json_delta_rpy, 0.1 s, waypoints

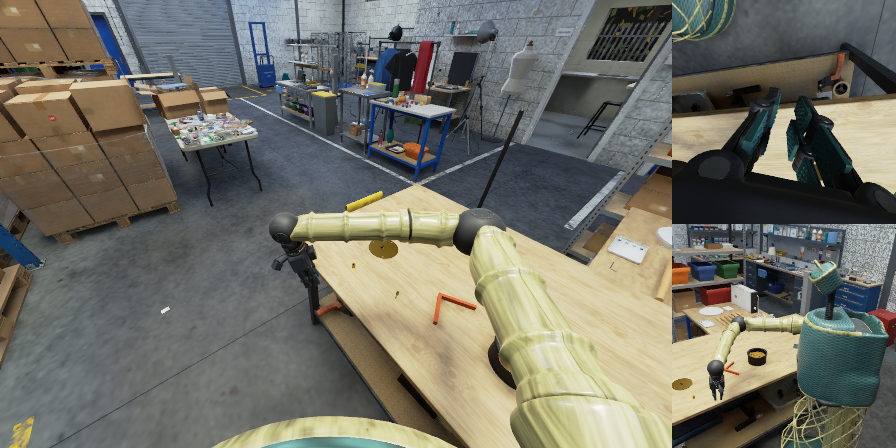R 652 100 160, 5 -24 -97, 98 20 0, 19. Base. Camera 137 3 794, 79 2 -61, 3 -100 0

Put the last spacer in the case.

{"arm": {"position": {"x": 1.9, "y": -20.3, "z": 0.9}, "rotation": {"roll": 0.0, "pitch": 0.0, "yaw": -1.5}}}
